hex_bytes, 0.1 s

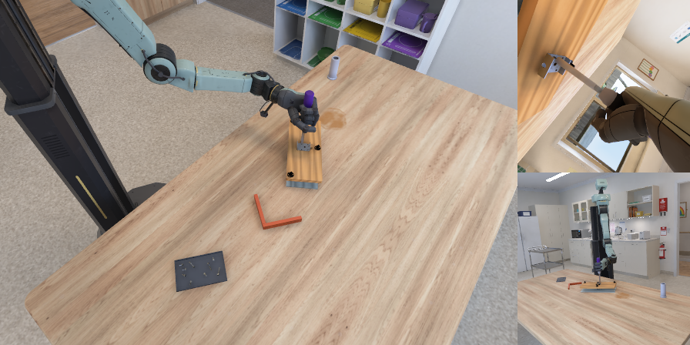R 171 741 785, 23 5 -97, 97 4 23, 0, tips 44 75 124, 27 49 78, 7 48 78, -13 45 71. Base. Camera 945, 0 78 63, 100 0 0

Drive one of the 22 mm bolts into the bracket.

80A8008028007F97F9FFF800800800800800800800800800800800800800800800
